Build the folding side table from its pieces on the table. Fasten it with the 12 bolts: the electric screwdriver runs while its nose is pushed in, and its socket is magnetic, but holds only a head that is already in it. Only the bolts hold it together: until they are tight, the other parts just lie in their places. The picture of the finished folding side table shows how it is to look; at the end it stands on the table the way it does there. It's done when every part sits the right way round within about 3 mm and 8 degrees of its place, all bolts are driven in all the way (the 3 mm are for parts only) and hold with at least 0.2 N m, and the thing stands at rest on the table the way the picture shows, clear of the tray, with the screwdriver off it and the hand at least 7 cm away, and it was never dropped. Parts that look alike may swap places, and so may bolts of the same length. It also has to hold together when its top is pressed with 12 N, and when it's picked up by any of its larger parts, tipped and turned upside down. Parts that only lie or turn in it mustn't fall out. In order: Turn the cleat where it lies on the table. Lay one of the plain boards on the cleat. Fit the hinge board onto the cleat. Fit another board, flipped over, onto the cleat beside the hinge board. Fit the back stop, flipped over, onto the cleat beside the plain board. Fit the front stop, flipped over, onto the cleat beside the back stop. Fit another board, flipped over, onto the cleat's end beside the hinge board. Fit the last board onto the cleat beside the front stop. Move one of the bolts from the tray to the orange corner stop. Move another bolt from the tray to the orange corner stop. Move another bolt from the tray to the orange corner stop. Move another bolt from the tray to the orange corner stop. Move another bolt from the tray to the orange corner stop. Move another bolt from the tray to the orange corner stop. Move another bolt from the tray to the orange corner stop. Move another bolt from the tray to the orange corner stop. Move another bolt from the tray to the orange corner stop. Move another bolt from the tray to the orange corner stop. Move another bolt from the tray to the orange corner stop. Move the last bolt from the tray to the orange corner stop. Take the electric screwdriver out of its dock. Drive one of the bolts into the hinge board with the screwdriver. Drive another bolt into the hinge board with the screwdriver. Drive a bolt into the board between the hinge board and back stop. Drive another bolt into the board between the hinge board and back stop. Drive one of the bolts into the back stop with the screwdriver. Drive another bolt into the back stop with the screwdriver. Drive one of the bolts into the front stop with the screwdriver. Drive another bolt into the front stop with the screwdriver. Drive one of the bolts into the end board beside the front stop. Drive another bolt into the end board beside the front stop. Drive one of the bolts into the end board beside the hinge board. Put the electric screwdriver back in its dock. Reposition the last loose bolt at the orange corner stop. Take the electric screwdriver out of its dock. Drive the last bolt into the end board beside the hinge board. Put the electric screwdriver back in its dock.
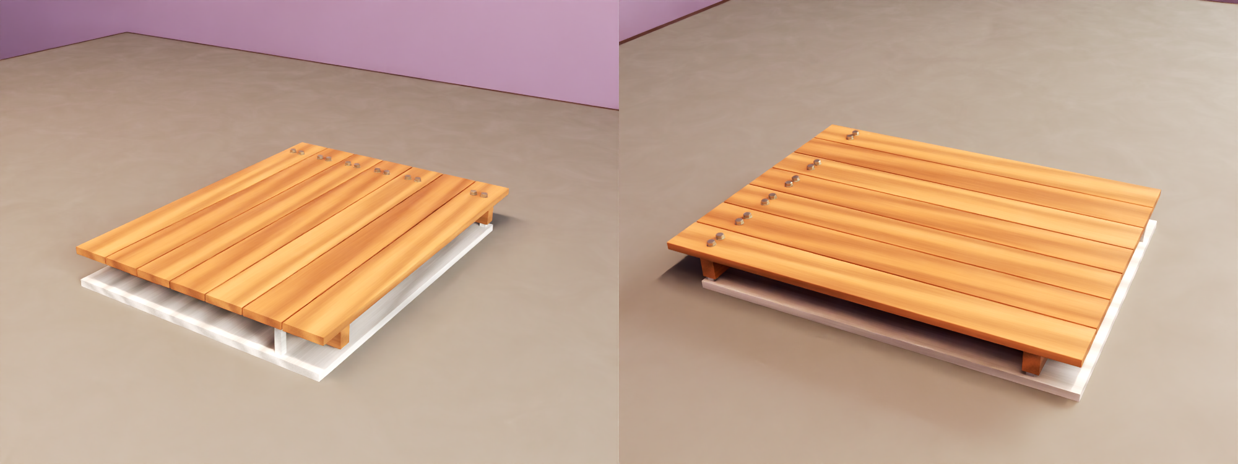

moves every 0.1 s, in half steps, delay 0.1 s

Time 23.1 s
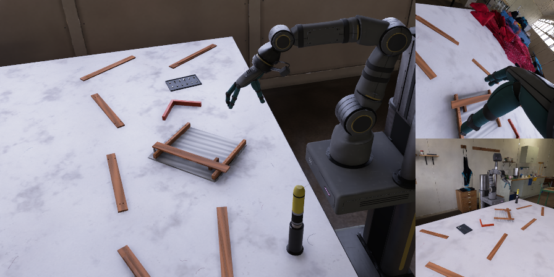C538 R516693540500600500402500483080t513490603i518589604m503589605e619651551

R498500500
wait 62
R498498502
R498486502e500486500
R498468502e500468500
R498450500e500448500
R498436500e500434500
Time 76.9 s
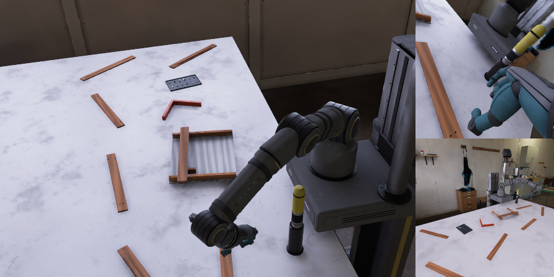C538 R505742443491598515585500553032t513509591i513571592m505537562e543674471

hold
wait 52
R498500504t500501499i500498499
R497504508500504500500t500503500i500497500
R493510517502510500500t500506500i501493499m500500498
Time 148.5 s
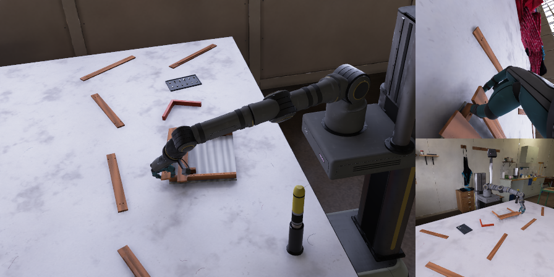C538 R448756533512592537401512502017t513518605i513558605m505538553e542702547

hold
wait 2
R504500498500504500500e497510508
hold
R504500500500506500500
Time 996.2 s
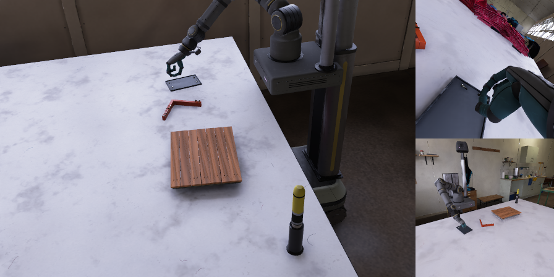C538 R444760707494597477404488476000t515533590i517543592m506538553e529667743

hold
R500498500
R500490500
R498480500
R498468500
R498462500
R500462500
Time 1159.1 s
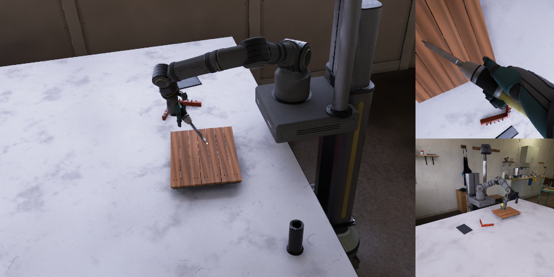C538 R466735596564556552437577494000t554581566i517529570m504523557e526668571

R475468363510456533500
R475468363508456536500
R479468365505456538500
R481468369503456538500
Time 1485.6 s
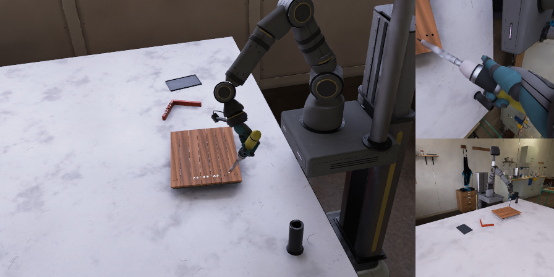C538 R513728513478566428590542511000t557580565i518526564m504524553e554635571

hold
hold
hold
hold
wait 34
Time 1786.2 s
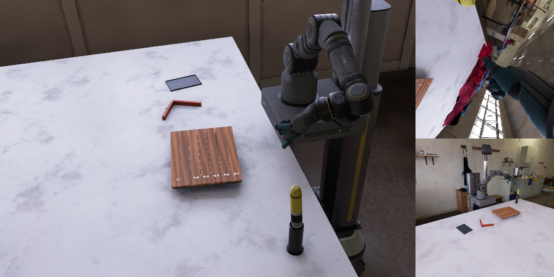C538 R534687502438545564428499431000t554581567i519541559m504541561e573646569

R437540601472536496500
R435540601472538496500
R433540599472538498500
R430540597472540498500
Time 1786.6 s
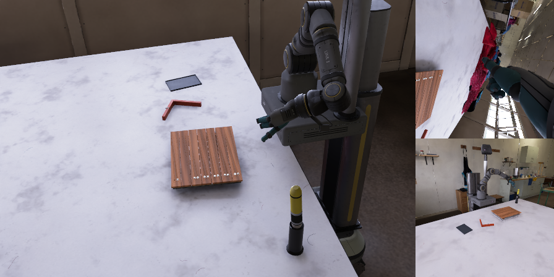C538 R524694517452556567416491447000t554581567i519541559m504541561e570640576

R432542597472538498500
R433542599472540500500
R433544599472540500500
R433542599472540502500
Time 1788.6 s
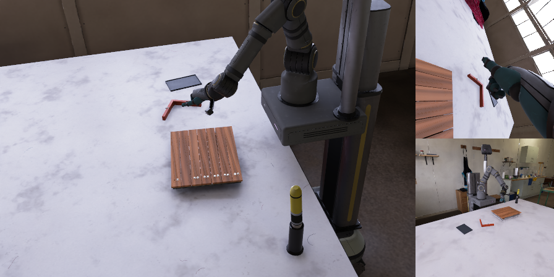C538 R477728591500594533425478562000t554581567i519541559m504541561e551636588

R437540601479548515500
R437540601479550517500
R437540601479550517500
R439542600479552519500
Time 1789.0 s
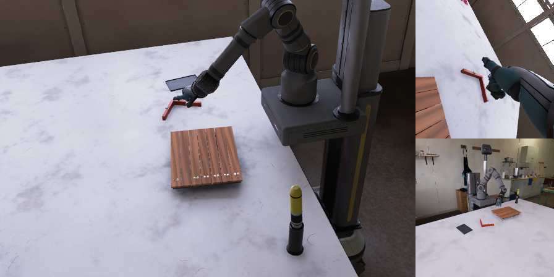C538 R466736608499598520449482584000t554581567i519541559m504541561e540643585

R439542598481552519500
R441544600481552519500
R441544602483552519500
R441544604483552519500
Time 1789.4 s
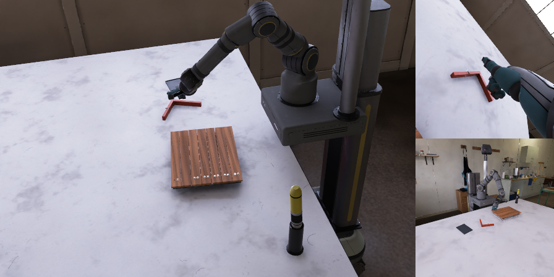C538 R457742622494599511476488596000t554581567i519541559m504541561e528650587

R441544602483554521500
R440544596485554521500
R442542590487552521500
R451534576489542517500
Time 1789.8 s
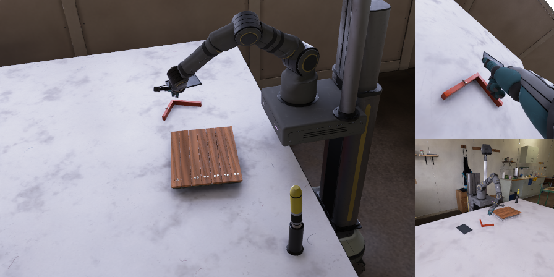C538 R449748636487599506502494600000t554581567i519541559m504541561e518657592

R464528559491532513500
R478518536495520508500
hold
hold
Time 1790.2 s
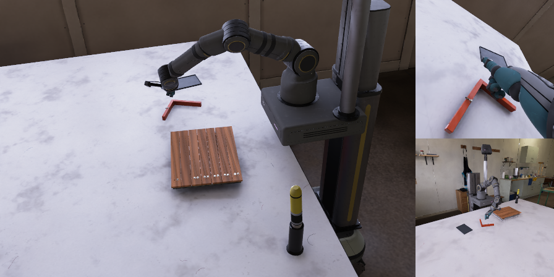C538 R442753646481598505522500598000t554581567i519541559m504541561e511665598

hold
hold
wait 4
Rt503496502i500498505
Rt510477515i499498525m500499500
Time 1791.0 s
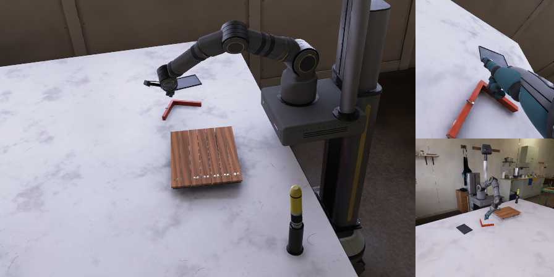C538 R441754647480598505524500597000t554581567i519541559m504541561e511666598

Rt502450530i497515541m500498501
Rt475429534i496544538m501497501
Rt452431522i497547519m501497501
Rt461455508i496532502
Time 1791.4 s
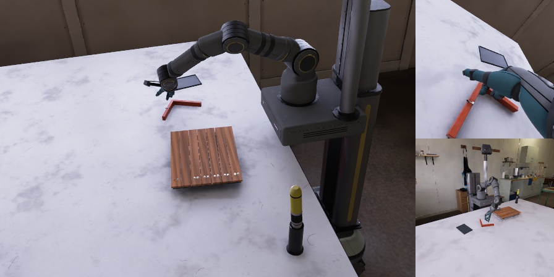C538 R441754647480598505524500597000t557536596i517556603m505539562e511666598

Rt475477498i497513497
Rt489491497m500499500
Ri499502499
hold
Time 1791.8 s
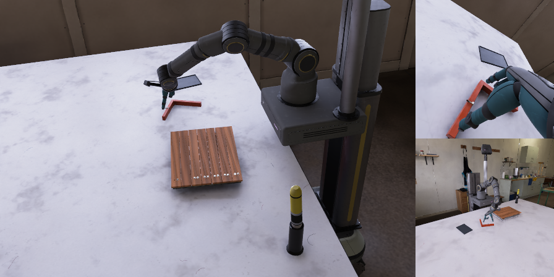C538 R441754647480598505524500597059t515491604i513588604m505537563e511666598

Rt499499500
hold
hold
hold
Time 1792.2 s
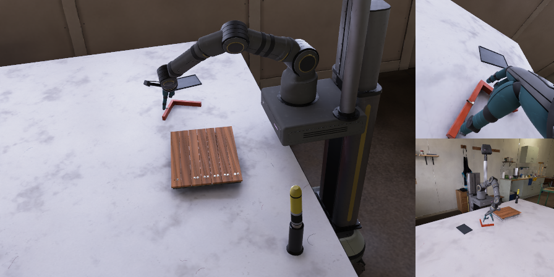C538 R441754647480598505524500597061t513489603i513589603m505536562e511666598

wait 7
Rt500502501i500494502
R498506502500496500500t500507501i500488497
R496516502500494500500t500510499i500484490
R492530505500488500500t500511493i500487486
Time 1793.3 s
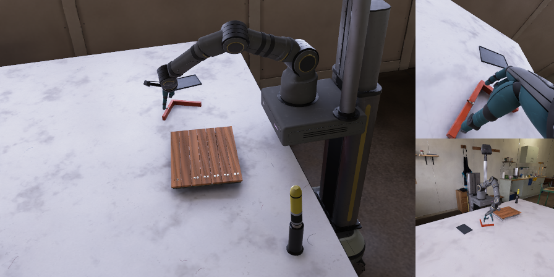C538 R441754647480598505522500597047t513496604i513575601m505536562e510666598

R488542505500484500500t500512487i501490490
R488546503500484500500t500510488i501490496
R492542501500488500500t500511492i501490499
R496532500500492500500t500510497i501488500
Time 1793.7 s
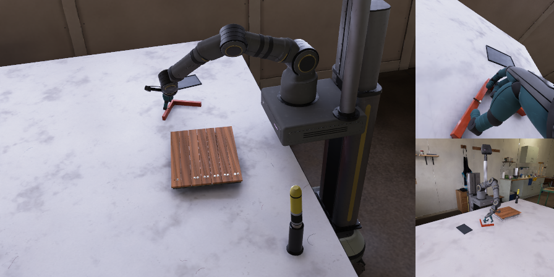C538 R440761648480598503515500599026t513511591i514562591m505536562e509670599

R500522500t501511499i501488500
R500514502t502510500i501495500
Ri500495500
R500502500t501506500
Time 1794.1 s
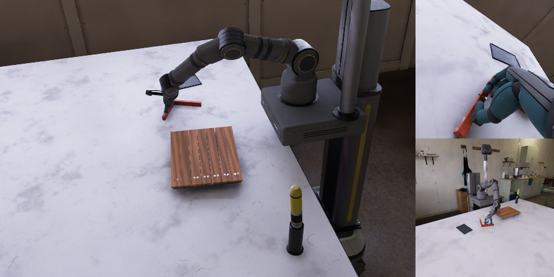C538 R439764648480598503513500599010t514521591i515553591m505536562e508672599

Rt500507500i500497500
Rt500500499i501496498m500500499
Rt500505496i502490495m500500498
Rt501511493i503486491m500500497
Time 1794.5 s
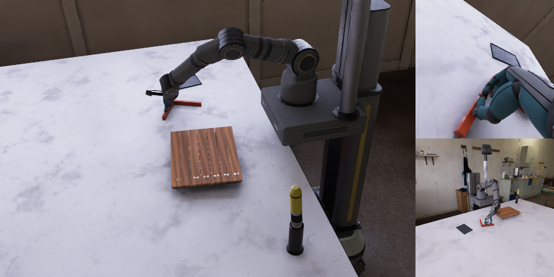C538 R440764647480598503513500599001t515527589i516546590m505536561e508672599

Rt501514493i502487492m500500497
Rt501509497i501495498m500500497
Rt499498504i498508505m500500502
Rm500500502
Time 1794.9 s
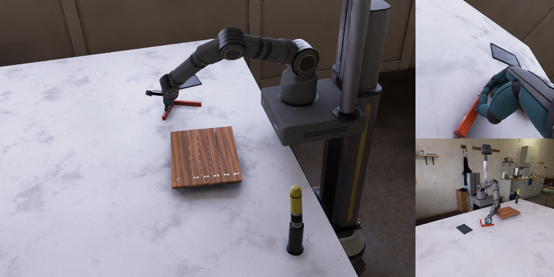C538 R439764647479598503513500599000t515532588i517542588m505536559e508672599

R500502502i499508503
Rm500500502
Rt500503500i500497500
R500502500t500505500
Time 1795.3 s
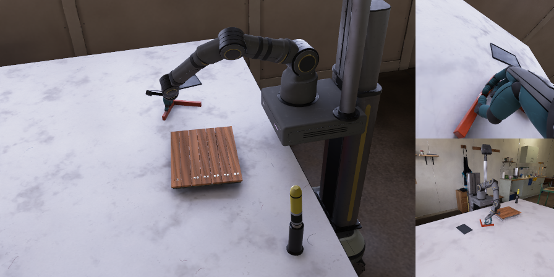C538 R439764648480598503513500599000t514531590i515549591m506536561e508672599

Ri500495500
R500502500t500503501i500496500
Rt500499500i500499500
Rt501501498i501498498m500500499
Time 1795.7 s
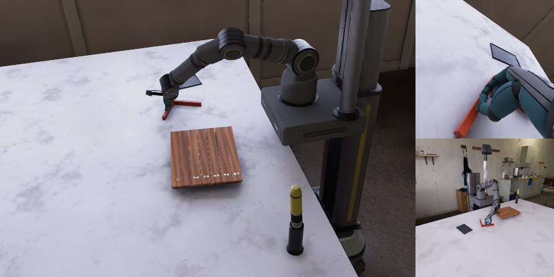C538 R440764648479598503513500599000t515534590i516545592m506536562e508672599

Rt501502498i501497498m500500497
Rt500503499
Rt500503499m500500497
Rt500504499i500496499m500500497
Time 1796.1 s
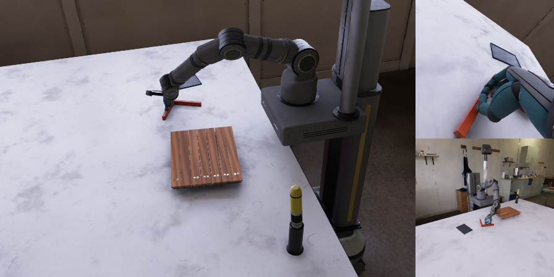C538 R440764648480598503513500599000t515534590i516545591m506536559e508672599

hold
Rm500500497e499506490
hold
Ri501497498m500500497
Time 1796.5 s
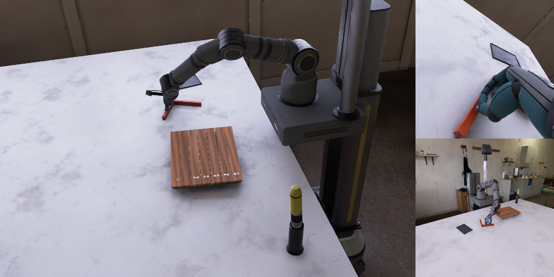C538 R440764648480598503513500599000t515534590i516545592m506536556e508672599

hold
R500500500m500501498
R500496500
R500486500i500496498m500501499
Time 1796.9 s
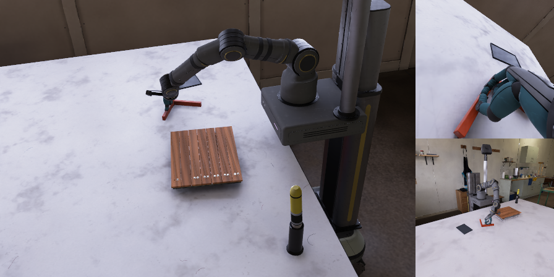C538 R440764647480598503513500599000t515534590i516545591m506537553e508672597

R500472500
R498460502
R498454502
R498460502
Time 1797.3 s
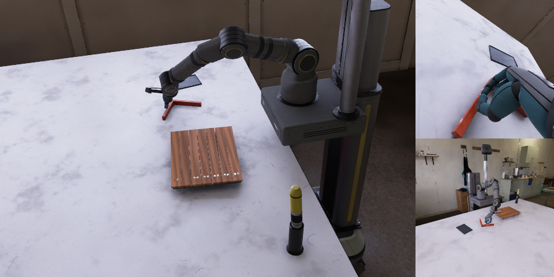C538 R439759647480598503513500599000t515534590i516545592m506538552e509669597

R498472500
hold
hold
hold
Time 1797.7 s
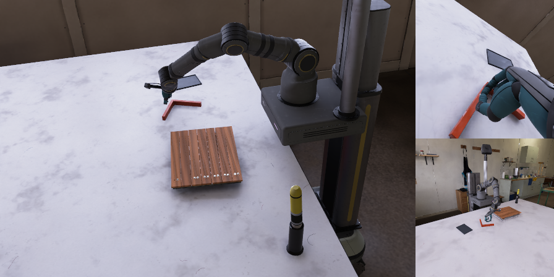C538 R439756647480598503513500599000t515534590i516545592m506538552e510667598

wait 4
Rt501504498
R504496500498502502500
R510490499497504508500
R518484499493510519500
R526484496492514527500
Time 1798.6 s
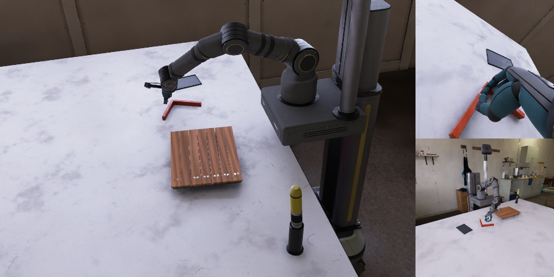C538 R440755647478597502514501599000t515534590i516545592m506538552e511665597

R528490496490516529500
R528500496492516527500
R520508497493512519500
R512510499
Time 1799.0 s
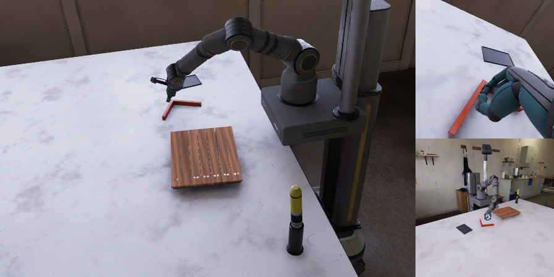C538 R443753647465594500520508598000t515534590i516545592m506538552e514662594

hold
hold
R500502500
hold
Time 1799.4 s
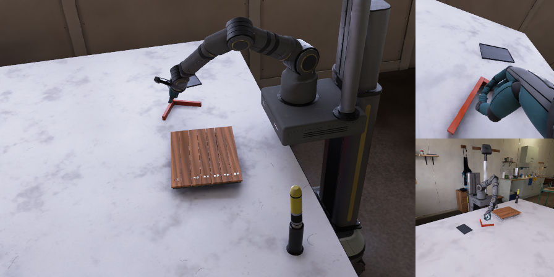C538 R444755646461592500523510597000t515534590i516545592m506538552e515661593

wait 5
R500500502500500502500
hold
hold
hold
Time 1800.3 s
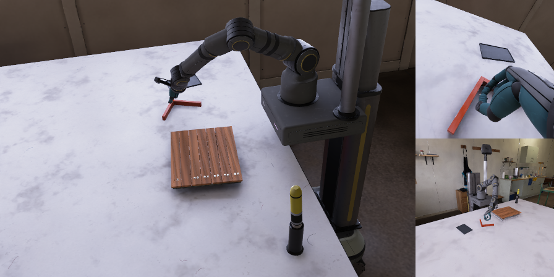C538 R444755646460592500523510597000t515534590i516545592m506538552e515662593

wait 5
R496506502
R490516503
R484530505
R480538505
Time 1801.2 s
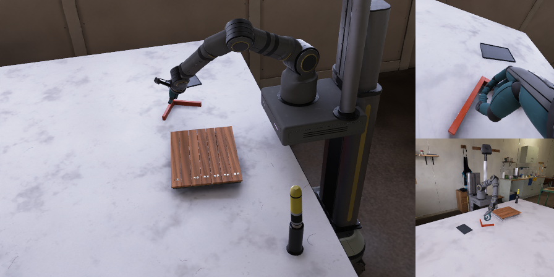C538 R444756647460592500523510597000t515534590i516545592m506538552e514662593

R482542505
R486538503
R492528503
R496516502
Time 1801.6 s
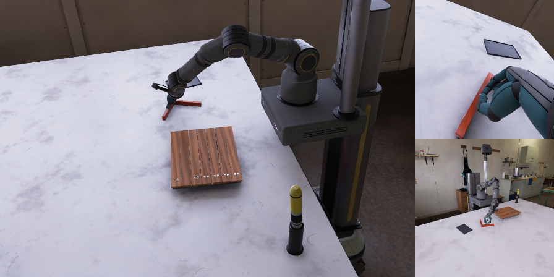C538 R441762647460592500523510597000t515534590i516545592m506538552e511668594

R498508502
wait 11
R500500500
hold
hold
hold
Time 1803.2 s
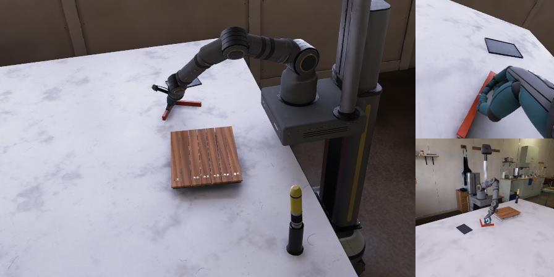C538 R441763647460592500523510597000t515534590i516545591m506538552e510669594

R498500502
R496500502
R494502502
R494500502
R494500502
hold
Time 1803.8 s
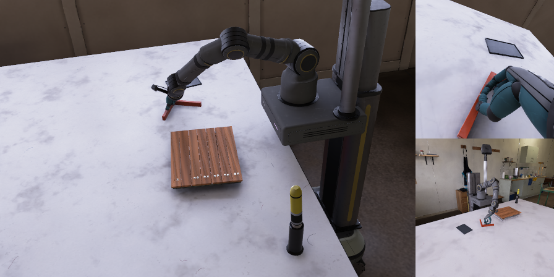C538 R440764648460592500523510597000t515534590i516545591m506538552e510670594

R496502500
Rt500502499i500498499
R498500500t501500500i500499500
Rt500499500i500501500
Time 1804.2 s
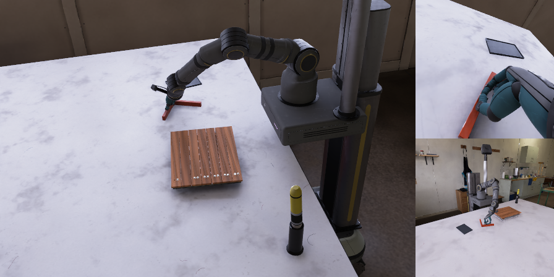C538 R440763648460592500523510597000t515534590i516545592m506538552e510670594

Rt500498500i500502500
Rt500497500i500503500
Rt500497500i500503500
Ri499503500
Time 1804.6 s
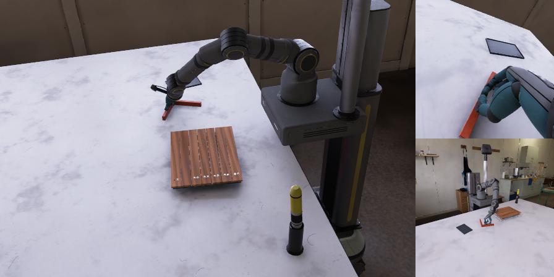C538 R440764648460592500523510597000t515531590i516548591m506538552e510670595

Ri499503500
hold
hold
Ri499501501
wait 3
Re502522470
hold
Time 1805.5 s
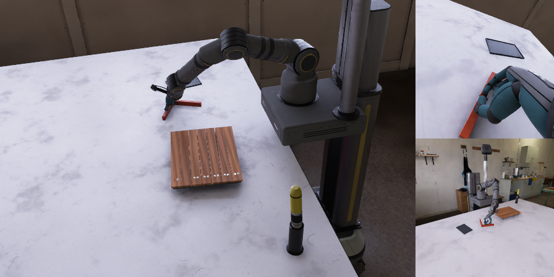C538 R440763648460592500523510597001t515530590i515549591m506538552e510670594

hold
Ri499501501
hold
hold
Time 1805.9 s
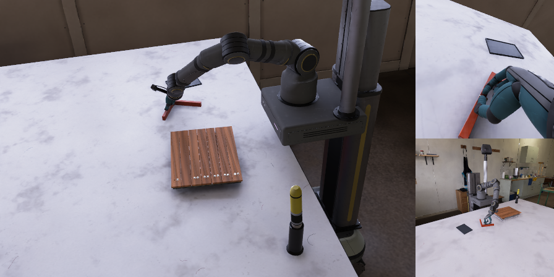C538 R440763648460592500523510597001t515530590i515549591m506538552e510672591

hold
hold
Ri500500501
hold
hold
hold
hold
hold
hold
hold
hold
hold
hold
hold
hold
Ri499500500
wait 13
R498500502
R500494502t500497500i499503500m500500502
R502484500m500499505
R504472500i499503500m500498506
R508460499i500501500m500499506
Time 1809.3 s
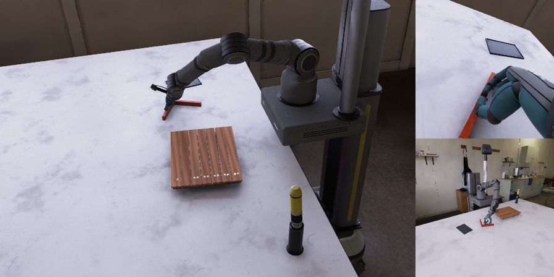C538 R440762648460592500523510597003t515528590i515551592m506537556e511671591

R510452499m500500505
R510456499498502500500
R508464499
hold
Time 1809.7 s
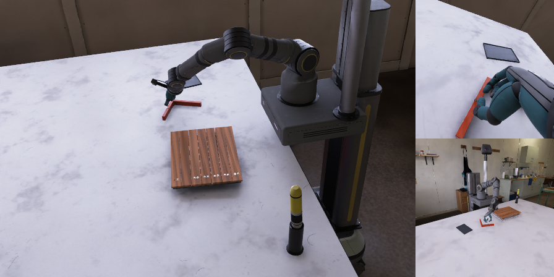C538 R441756647460592500523511597004t515527590i515552592m506536562e513666590

R502488500500500500500
hold
hold
hold
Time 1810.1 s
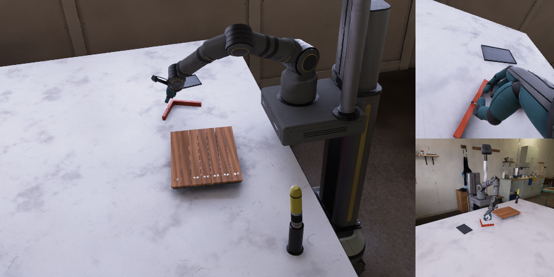C538 R441754647460592500524511597004t515527590i515552592m506536562e514665590

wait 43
R500496502
R500490500
R500482500
R500478500
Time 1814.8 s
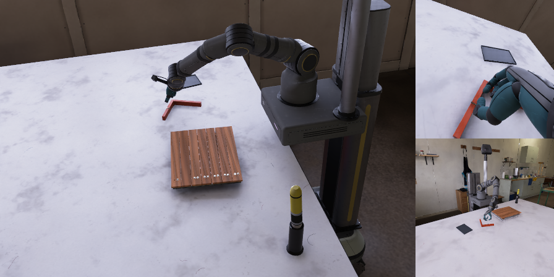C538 R441753647460592500524511597004t515527590i515552592m506536562e514664590

R500478500
hold
hold
hold
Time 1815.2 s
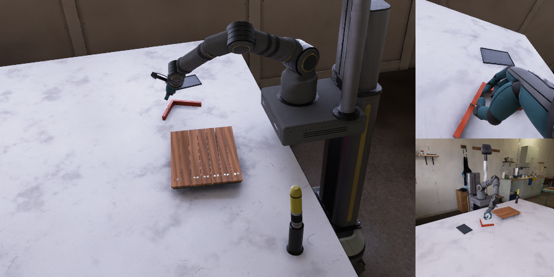C538 R442750647460592500524511597004t515527590i515552592m506536562e515663590

hold
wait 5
B497503500
B492509500
B485516500
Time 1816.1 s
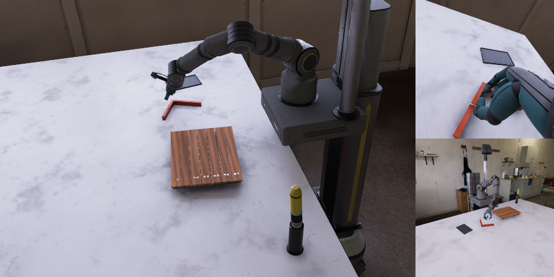C538 R443750646460592499524511597004t515527590i515552592m506536562e517663589

B478523500
B472530500
B467537500
B462542500
